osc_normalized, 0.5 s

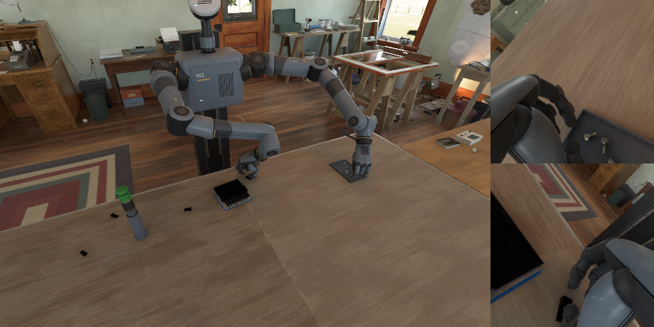R 396 36 12, 0 -1 -100, -87 -49 0, 8, tips 17 29 108, 25 64 109, 6 44 75, -13 40 67. L 595 480 24, 0 -1 -100, -87 49 0, 5, tips 17 -31 108, 25 -61 109, 6 -44 75, -13 -40 67. Base. Camera 1181 -288 722, -74 30 -60, 38 92 -2

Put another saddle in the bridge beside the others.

[0.004, -0.005, -0.044, 0.000, 0.000, 0.000, 0.83, 0.000, 0.000, 0.000, 0.000, 0.000, 0.000, 0.000, 0.000, 0.000, 0.000, 0.000, 0.000, 0.000, 0.000, 0.000, 0.000, 0.000, 0.000, 0.91, 0.000, 0.000, 0.000, 0.000, 0.000, 0.000, 0.000, 0.000, 0.000, 0.000, 0.000, 0.000, 0.000, 0.000, 0.000]
